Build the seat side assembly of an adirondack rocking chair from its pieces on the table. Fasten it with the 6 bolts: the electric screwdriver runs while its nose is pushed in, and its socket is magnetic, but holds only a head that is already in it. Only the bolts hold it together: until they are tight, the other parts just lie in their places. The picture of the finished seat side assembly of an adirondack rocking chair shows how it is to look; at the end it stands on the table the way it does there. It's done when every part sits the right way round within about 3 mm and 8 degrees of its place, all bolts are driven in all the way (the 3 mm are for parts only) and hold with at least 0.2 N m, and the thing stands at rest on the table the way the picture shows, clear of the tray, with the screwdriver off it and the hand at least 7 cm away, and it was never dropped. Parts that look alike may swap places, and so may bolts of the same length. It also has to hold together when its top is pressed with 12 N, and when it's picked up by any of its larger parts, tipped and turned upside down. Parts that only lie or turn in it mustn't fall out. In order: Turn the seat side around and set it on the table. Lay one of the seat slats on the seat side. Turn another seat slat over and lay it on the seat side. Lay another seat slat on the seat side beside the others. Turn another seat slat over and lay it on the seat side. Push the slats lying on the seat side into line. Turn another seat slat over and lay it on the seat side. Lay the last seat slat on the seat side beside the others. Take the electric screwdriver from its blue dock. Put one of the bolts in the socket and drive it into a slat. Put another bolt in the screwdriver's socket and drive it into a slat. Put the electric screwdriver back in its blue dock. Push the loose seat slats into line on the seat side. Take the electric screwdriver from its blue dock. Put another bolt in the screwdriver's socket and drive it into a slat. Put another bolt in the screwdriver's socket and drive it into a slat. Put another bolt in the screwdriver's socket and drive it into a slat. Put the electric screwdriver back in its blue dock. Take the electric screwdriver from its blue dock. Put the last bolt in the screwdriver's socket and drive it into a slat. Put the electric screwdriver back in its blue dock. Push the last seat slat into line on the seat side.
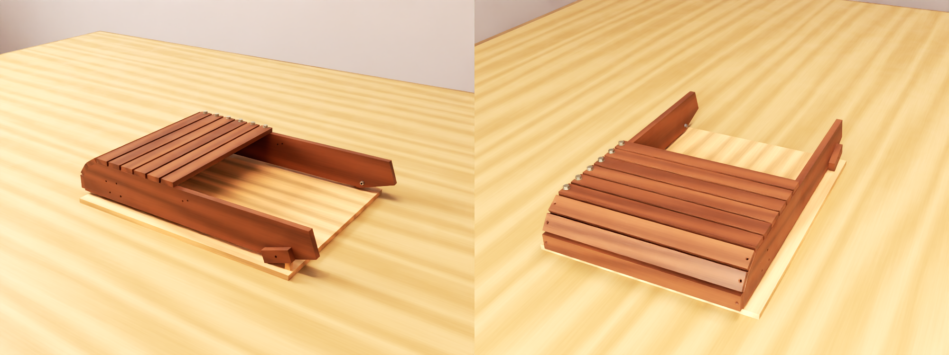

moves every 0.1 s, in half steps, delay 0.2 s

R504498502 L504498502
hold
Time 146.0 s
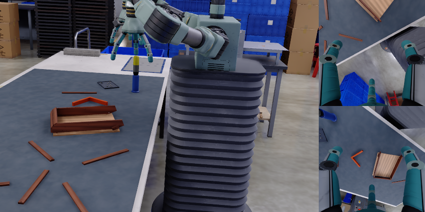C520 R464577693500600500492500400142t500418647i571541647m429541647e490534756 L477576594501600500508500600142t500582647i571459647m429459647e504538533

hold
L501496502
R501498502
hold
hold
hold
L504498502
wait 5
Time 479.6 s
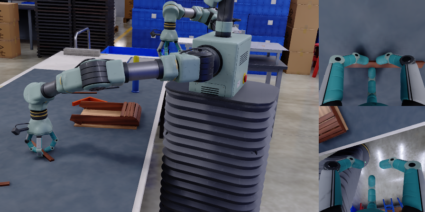C520 R515599707499600500577500564040t500472633i524514632m475514633e575549744 L395667556501600500406501533021t500519632i516492631m484491632e453579527

R458472477463492517500 L505432506t500498499m504503498
R441464468449488526500 L510406510t500498500
R424458464438486532500 L513386513502498499500
R415456458432486537500 L520376525506494498500m505503497
R409454458430486541500 L526374538512488493500
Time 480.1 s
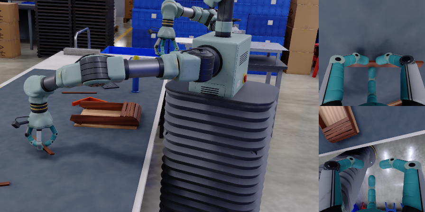C520 R507595702490597480572521566040t500472633i524514632m475514633e575553745 L396656557500600500406500533020t500518632i515492631m484491632e454571524

R409454455430486544500 L536386554518478488500
R409452455428486545500 L544396567525470483500
R408452451428488548500 L555408577531462478500
R403454450428490548500 L561414585535458474500
R402454448429492549500e445572496 L565418586536456471500
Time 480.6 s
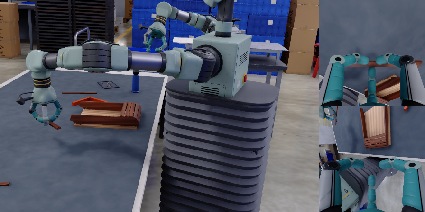C520 R489586692472572436554567552040t500472633i524514632m475514633e570564746 L401634566506599510402503521020t500518632i515492631m484490632e456561521

R400454450429494549500 L566418591535456467500
R408456453435496547500 L564418592535458464500
R416460457442498542500 L561422592534458462500
R434468463452498533500 L561424592531460459500e498502504
R453476471465500526500 L563424593532462456500
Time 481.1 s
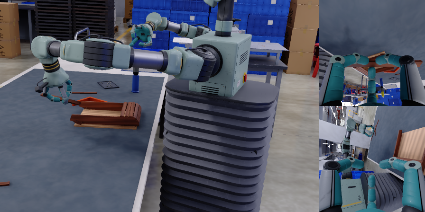C520 R469576682461525411525596515040t500472633i524514632m475514633e559579744 L414618585518591537402522495020t500518632i515492631m484490632e457560518

R474484480477500516500 L565422596530462455500
R488490489488500510500 L568420600529464453500
L568420597528466452500
L567422592528468449500i498499500
L566424591527470447500
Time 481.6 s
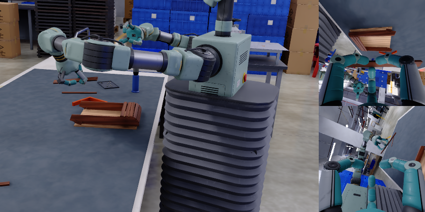C520 R461572677459501409511599496040t500472633i524514632m475514633e553587741 L426603605530574560417551478020t500518632i515492631m484490632e457561518

L564424592526472446500e491514518
L566424591524474444500
L569426591523476443500
L573426590525480441500
L574428592523482440500
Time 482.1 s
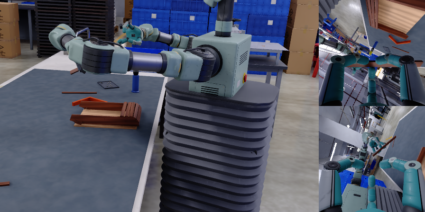C520 R461572677460500409511599495040t500472633i524514632m475514633e553588741 L438587624538550578445580475020t500518632i515492632m484490632e456564520

L570428593523486440500
L566428594522488438500
L561430587520492442500
L556434578520494448500
L545444562516496459500
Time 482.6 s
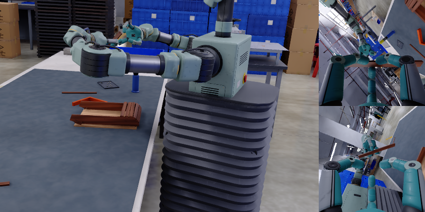C520 R461571677460500409511599495040t500472633i524514632m475514633e553588741 L451573643544520588484598485020t500518632i515492632m484491632e453568527

L535458546512498470500
L521474526508498481500
L513486513i498500499m504502498
hold
hold
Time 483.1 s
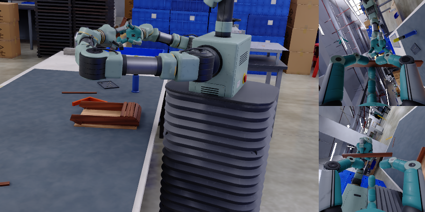C520 R461571677460500409511599495040t500472633i524514632m475514633e553588741 L459563654544502590509599493020t500518632i515492632m484491632e451572533

L502496499500500500500
hold
hold
hold
L503498497
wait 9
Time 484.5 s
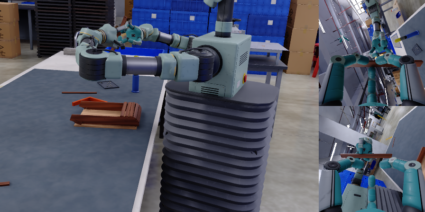C520 R461571677460500409511599495040t500472633i524514632m475514633e553588741 L459563654544501590510599494020t500518632i515492631m484491632e451572533

hold
hold
hold
hold
hold
hold
hold
hold
hold
hold
hold
hold
hold
hold
hold
hold
hold
hold
hold
hold
hold
hold
Lm505503497
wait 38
R501498494
R497498484
R489498468
R482498445502502499500
R473498429
R470500419504502499500e451492481
R471500420
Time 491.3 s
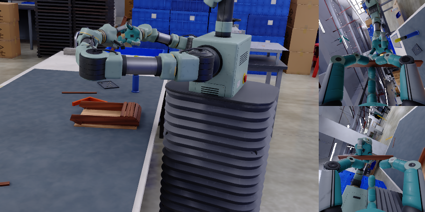C520 R458572671459500409511599495040t500472633i524514632m475514633e549588740 L459563654544501590510599494020t500518632i515492631m484491632e451572533

R477500431
R483496447
R489496460
R493494472
R496496480
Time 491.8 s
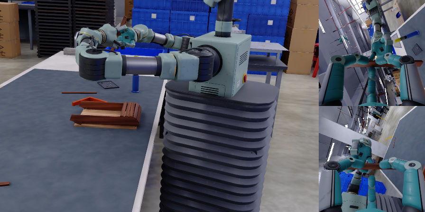C520 R453572658459502409511599497040t500472633i524514632m475514633e542587737 L459563654544501590510599494020t500518632i515492631m484491632e451572533

R497496487
hold
hold
hold
Rt500506500i496498500m505498500
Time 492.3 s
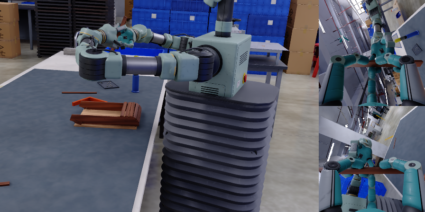C520 R452572656459502409511599497040t500472633i524514632m475514633e540586736 L459563654544501590510599494020t500518632i515492631m484491632e451572533

hold
Ri496498500m504497500
Rt500500499i498499499m502499499
Rt500501499i496498498m503498498
Rt500502499m504498498
Ri497498499
Lm504502498
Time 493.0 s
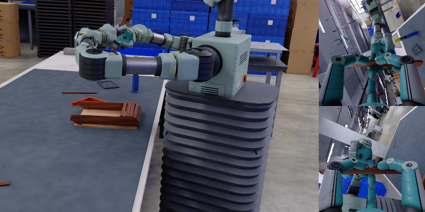C520 R452572656459502409511599497028t500477632i519511631m481511632e540586736 L459563654544501590510599494020t500518632i515492631m484491632e451572533

Rt500502500i498499500m502499500
hold
Rm502498499
Rt500502499i497499499m503498499
Lt500497499i497501499m505503497
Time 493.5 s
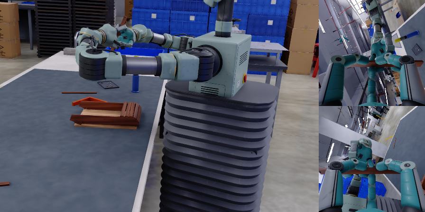C520 R452572656459502409511599497023t500480632i517509631m483510631e540586736 L459563654544501590510599494020t500518632i515492631m483490633e451572533

hold
Rt500502500m503498499
Lt500498499
hold
Ri497499499m504498498
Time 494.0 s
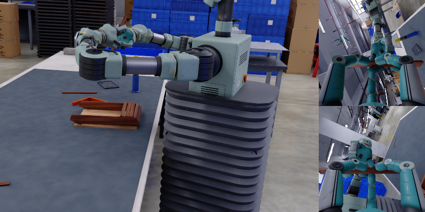C520 R452572656459502409511599497021t500482632i516509631m483509632e540586736 L459563654544501590510599494018t500517632i514493631m483490633e451572533

Rt500502499
hold
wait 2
Rm504498499
hold
hold
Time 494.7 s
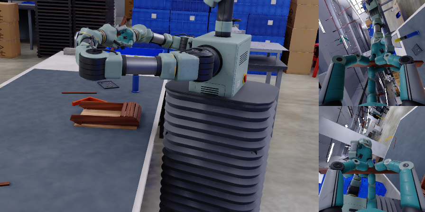C520 R452572656459502409511599497020t500482631i515508631m484509631e540586736 L459563654544501590510599494018t500517632i513493631m483490633e451572533

Ri497499499
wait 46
Lt500499500i499499500m505503497
Lt500501501i501498501m503502498
Lt500504501i504496501m499500499
Lt500505501i506496502m498499499
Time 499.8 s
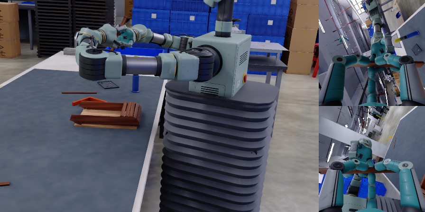C520 R452572656459502409511599497019t500482631i515508632m484509632e540586736 L459563654544501590510599494018t500517631i513494631m483490633e451572533

Rt500502500m504498498 Lt500505501i506496501
Rt500502500 Li504497501m498499500
Ri498500499 Lt500501500i501499500
hold
Lt500504500i503498500m496498500
